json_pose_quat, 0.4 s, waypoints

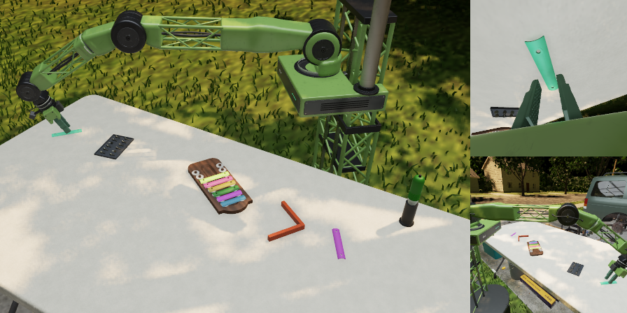R 1050 -161 15, -41 -7 -91, 17 -98 0, 29. Base. Camera 656 1626 1123, -14 -80 -59, -99 16 1
{"arm": {"position": [1.050, -0.161, 0.015], "rotation": [0.018, 0.973, 0.085, -0.214], "gripper": 0.029}, "base": [0.000, 0.000, 0.000]}

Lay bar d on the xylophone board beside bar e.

{"arm": {"position": [1.049, -0.162, 0.001], "rotation": [0.018, 0.973, 0.085, -0.213]}}
